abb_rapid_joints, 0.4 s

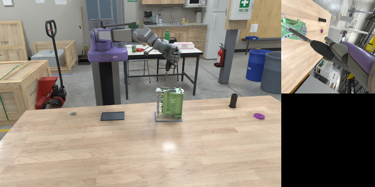R joints -24 96 259 37 -49 -120, 845 437 360, 82 17 -55, -29 95 -14, 0, tips 65 96 79, 21 43 88, 5 34 81, -11 31 76, -28 40 73. Torso joints 679. Base. Camera 1833 150 659, -90 9 -42, 11 99 -1
MoveAbsJ [-24.1,96.3,259.1,37.0,-48.8,-119.5], vmax, fine, tool0;
g_MoveTo 0.0;
Set_thumb [64.9,96.1,79.0];
Set_index [21.2,43.2,88.2];
Set_middle [4.7,34.1,81.4];
Set_ring [-10.7,31.3,76.4];
Set_little [-27.5,39.9,72.8];
Set_torso [678.7];
Set_base [0.0,0.0,0.0];

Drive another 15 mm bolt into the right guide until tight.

MoveAbsJ [-28.8,94.0,259.1,31.3,-37.6,-118.7], vmax, fine, tool0;
Set_thumb [64.4,96.1,79.8];
Set_index [21.3,41.3,83.4];
Set_middle [4.7,33.4,75.7];
Set_ring [-10.7,31.0,72.4];
Set_little [-27.5,38.9,70.8];
